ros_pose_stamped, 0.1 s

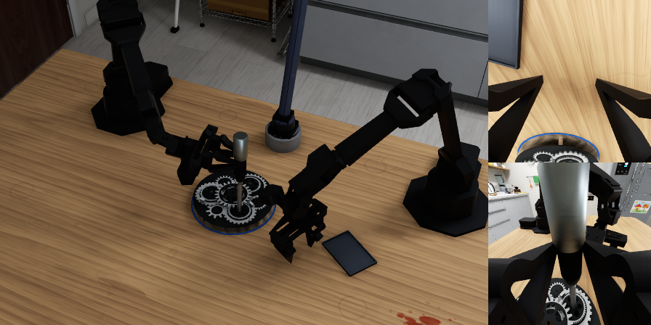R 305 12 190, -16 97 -16, 98 17 6, 29. L 374 190 31, -1 2 -100, 93 -37 -2, 66. Camera 1323 502 1231, -66 -31 -68, -41 91 -1
right_pose: {position: {x: 0.3046, y: 0.0120, z: 0.1896}, orientation: {x: -0.475, y: -0.597, z: -0.434, w: 0.479}}
right_gripper: {position: 0.0289}
left_pose: {position: {x: 0.3736, y: 0.1900, z: 0.0310}, orientation: {x: -0.828, y: -0.561, z: 0.000, w: 0.010}}
left_gripper: {position: 0.0660}

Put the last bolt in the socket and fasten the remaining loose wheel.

right_pose: {position: {x: 0.3046, y: 0.0121, z: 0.1895}, orientation: {x: -0.476, y: -0.596, z: -0.434, w: 0.479}}
right_gripper: {position: 0.0185}
left_pose: {position: {x: 0.3737, y: 0.1900, z: 0.0312}, orientation: {x: -0.828, y: -0.561, z: -0.001, w: 0.009}}
